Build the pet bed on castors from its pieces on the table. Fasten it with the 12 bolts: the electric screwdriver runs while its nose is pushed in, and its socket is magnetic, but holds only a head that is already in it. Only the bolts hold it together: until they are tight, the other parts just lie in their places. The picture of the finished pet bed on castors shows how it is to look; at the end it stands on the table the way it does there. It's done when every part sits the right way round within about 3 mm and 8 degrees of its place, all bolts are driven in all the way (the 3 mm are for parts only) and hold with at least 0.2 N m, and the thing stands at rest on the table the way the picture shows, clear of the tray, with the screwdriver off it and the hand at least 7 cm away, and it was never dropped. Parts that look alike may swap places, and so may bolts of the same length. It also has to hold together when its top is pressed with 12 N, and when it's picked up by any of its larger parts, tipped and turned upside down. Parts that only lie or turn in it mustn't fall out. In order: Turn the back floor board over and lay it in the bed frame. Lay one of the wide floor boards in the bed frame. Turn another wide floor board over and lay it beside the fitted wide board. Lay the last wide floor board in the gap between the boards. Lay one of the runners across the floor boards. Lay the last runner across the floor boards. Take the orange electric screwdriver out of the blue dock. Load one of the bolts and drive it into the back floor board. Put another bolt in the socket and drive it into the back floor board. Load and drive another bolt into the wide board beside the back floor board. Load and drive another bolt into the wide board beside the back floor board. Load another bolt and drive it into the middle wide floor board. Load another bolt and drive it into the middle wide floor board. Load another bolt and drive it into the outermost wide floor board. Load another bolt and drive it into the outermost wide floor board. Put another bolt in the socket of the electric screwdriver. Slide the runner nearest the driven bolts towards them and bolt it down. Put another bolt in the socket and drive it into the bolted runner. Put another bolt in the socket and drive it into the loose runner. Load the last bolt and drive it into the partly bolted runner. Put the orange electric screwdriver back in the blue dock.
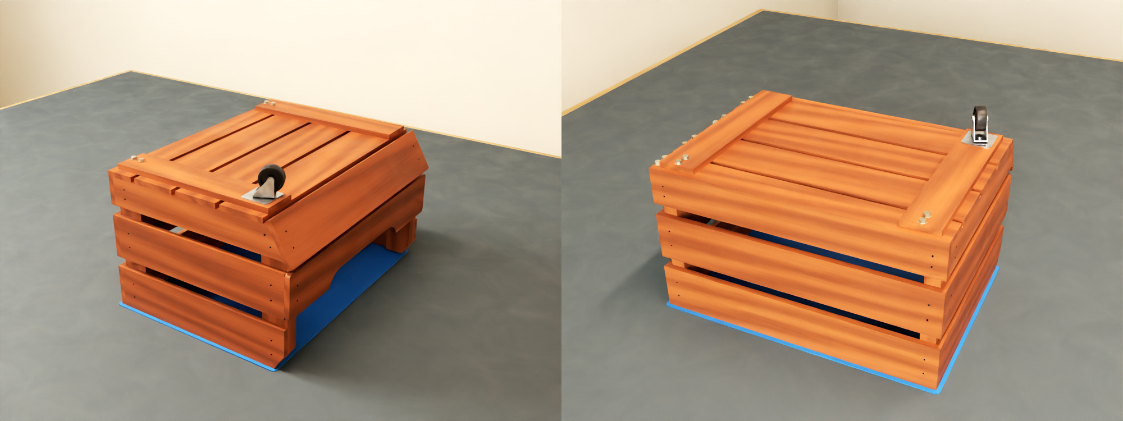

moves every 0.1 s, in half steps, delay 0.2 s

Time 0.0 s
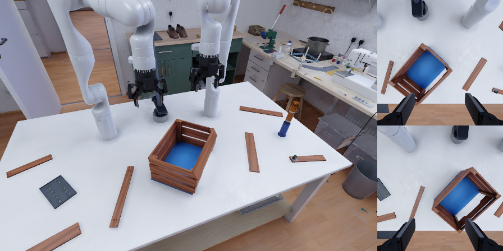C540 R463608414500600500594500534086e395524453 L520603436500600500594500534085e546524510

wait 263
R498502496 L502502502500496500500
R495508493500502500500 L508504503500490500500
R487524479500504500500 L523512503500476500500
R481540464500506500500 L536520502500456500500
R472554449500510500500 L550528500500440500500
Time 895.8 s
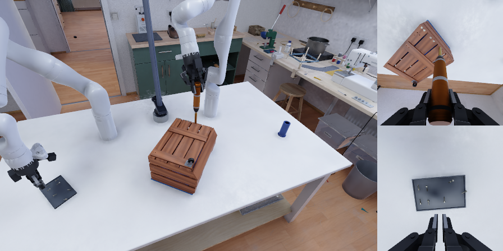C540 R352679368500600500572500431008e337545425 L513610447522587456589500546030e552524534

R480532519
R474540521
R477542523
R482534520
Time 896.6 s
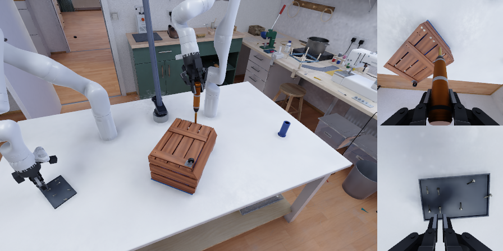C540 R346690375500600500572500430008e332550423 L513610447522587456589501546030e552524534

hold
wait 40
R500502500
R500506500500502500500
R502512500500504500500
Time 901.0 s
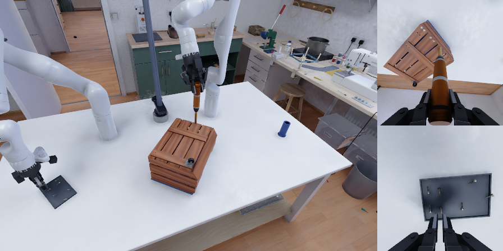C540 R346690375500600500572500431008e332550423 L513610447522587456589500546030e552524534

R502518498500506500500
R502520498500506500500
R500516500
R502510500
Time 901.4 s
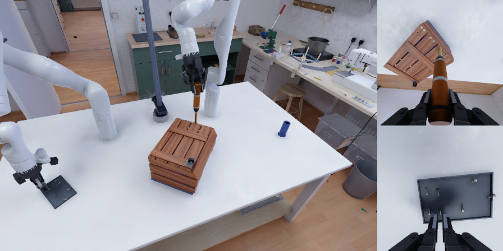C540 R346693374500600500570500428008e332551421 L513610447522587456589501546030e552524534

R500506500
R500504500
R500504500
R500504500
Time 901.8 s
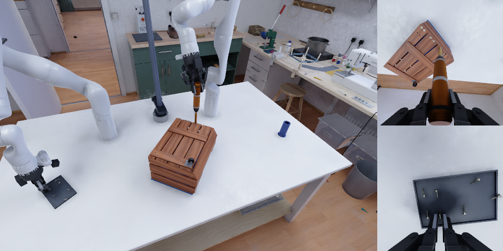C540 R346695374500600500569500428008e332552419 L513610447522587456589501546030e552524534

hold
hold
hold
hold
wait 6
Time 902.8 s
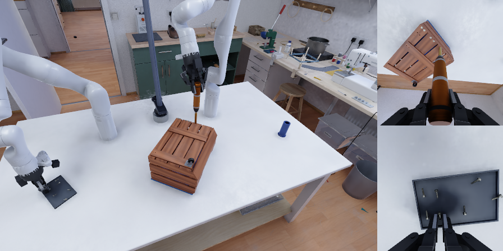C540 R346696374500600500569500428008e332552419 L513610447522587456589501546030e552524534

hold
R500502500500500500495
hold
hold
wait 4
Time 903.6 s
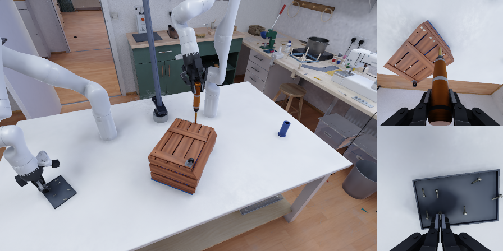C540 R346696374500600500569500428002e332552419 L513610447522587456589501546030e552524534

hold
hold
hold
hold
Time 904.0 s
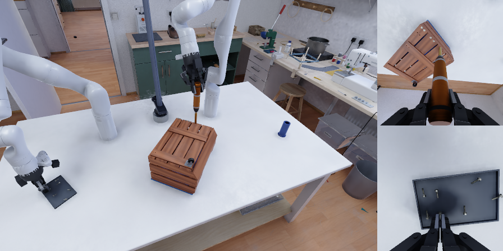C540 R346696374500600500569500428002e332552419 L513610447522587456589501546030e552524534

hold
hold
hold
hold
R500502500500500500506
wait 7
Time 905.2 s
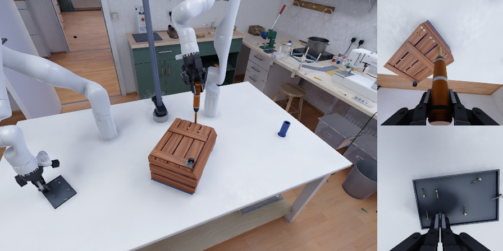C540 R346696374500600500569500428002e332552419 L513610447522587456589501546030e552524534

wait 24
R502500500
R502498500
R502492500
R504482500500500498500
R518474502503502492500
R543470507506506485500
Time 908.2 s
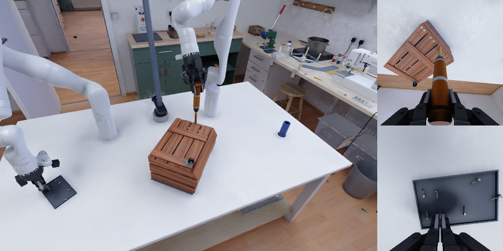C540 R346695374500600500569500428002e332551420 L513610447522587456589501546030e552524534

R566468512511508476500
R584466514514510468500
R595466514516510464500
R600466514517510462500
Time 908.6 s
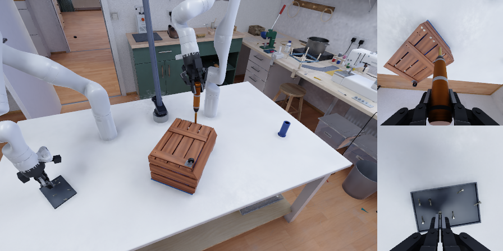C540 R355689376510599504566496425002e330551424 L513610447522587456589501546030e552524534

R602462513517512462500
R604460509519512461500
R603458505519510461500
R603460503521510461500
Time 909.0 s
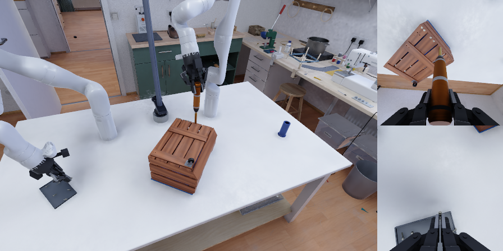C540 R378680379539591514557488418002e322558423 L513610447522587456589501546030e552524534

R602464508521510461500
R602470513521508461500
R603470521522508463500
R606468527524508463500
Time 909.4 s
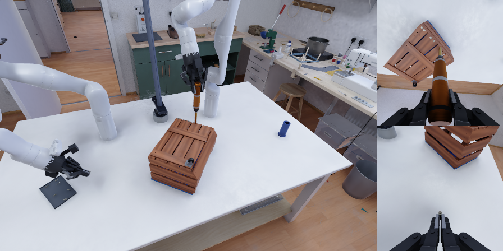C540 R400672380563574523547487413002e316569417 L513610447522587456589501546030e552524534

R600466528524508465500
R594466529524506465500
R592464529524506463500
R590464527524506463500
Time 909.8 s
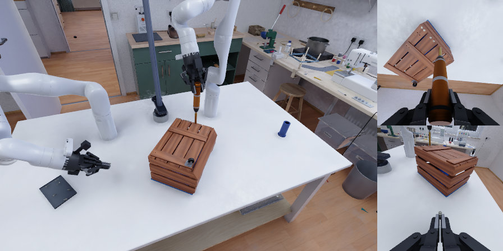C540 R422665386580551530540491409002e312582410 L513610447522587456589501546030e552524534

R586468524522504467500
R579470516521504471500
R560478511515504478500
R535488504508502487500
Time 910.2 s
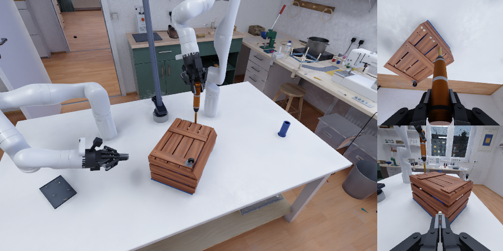C540 R440657391591525534536497407002e310602401 L513610447522587456589501546030e552524534

R514494500
R504498500502500498500
R502500500502500500500
hold
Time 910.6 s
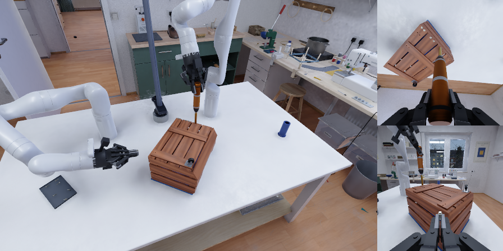C540 R447654392593515534534499406002e310607398 L513610447522587456589501546030e552524534

hold
hold
hold
hold
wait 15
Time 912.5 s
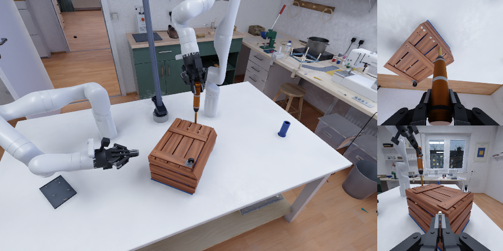C540 R447654392593515534534500406002e310608398 L513610447522587456589501546030e552524534

hold
hold
hold
hold
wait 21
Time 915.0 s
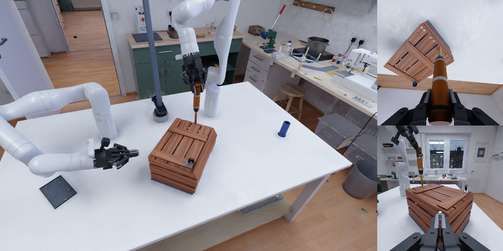C540 R447654392593515534534500406002e310608398 L513610447522587456589501546030e552524534

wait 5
L500508500
L500504500
L500494500
L498484498
L495474495
L484462484
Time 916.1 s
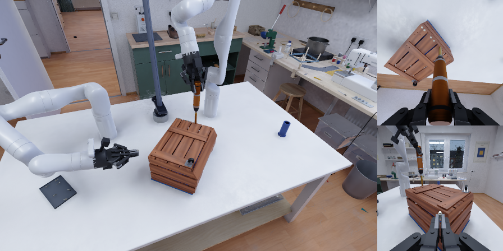C540 R447655392593515534534500406002e310608398 L513609447523587456589500546030e551524533

L464468466
L443478447
L429484432
L422490427
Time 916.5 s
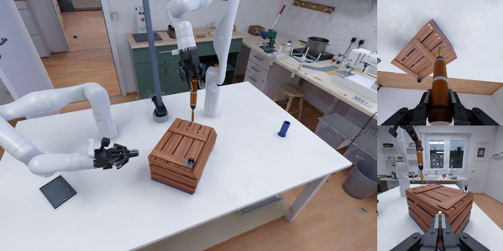C540 R447655392593515534534500406002e310608398 L506603440522587457589500546030e547523525

L416492426
L412490426
L418488426
L424490423
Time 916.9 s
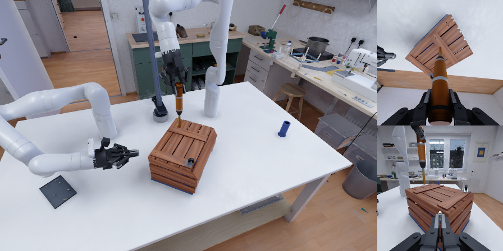C540 R447655392593515534534500406002e310608398 L490601426522588457588500547030e537524510

L424490421
L420490425
L423490429
L429492432
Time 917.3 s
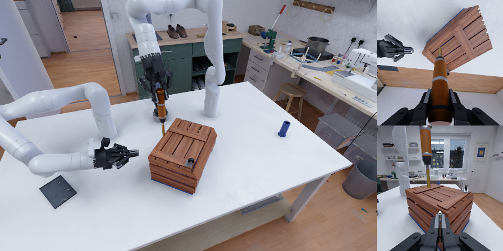C540 R447655392593515534534500406002e310608398 L471599408522588457589500547030e517532487

L432496440
L435498448498500502500
L445504462
L461508477
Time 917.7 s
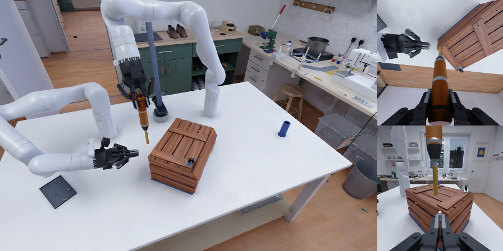C540 R447655392593515534534500406002e310608398 L458598396522588458589500546030e505542476

L472508489
L489504493
L498502496500500500500
hold
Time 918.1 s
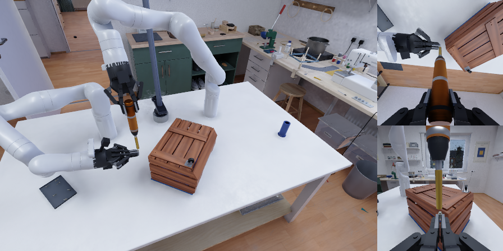C540 R447655392593515534534500406002e310608398 L450600392522588457588501547030e494551470

hold
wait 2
L500498500
hold
hold
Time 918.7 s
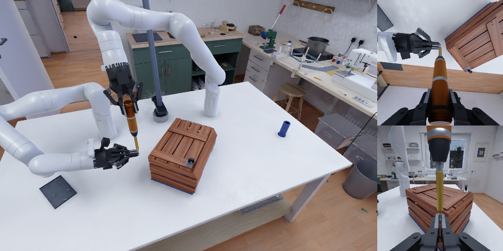C540 R447655392593515534534500406002e310608398 L450600392522588457588501547030e494551470

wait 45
L500500500
L502502500
L502506500
L502506500
L500508502
L498508502
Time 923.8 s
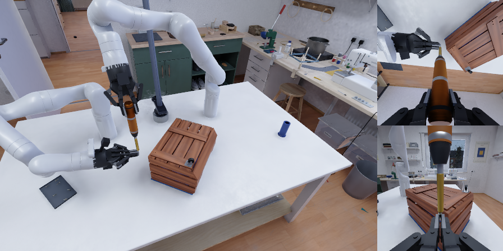C540 R447655392593515534534500406002e310608398 L450601391522588457588500547030e495551470

L498512500
R500496502 L498514500
L498514500
L500514500
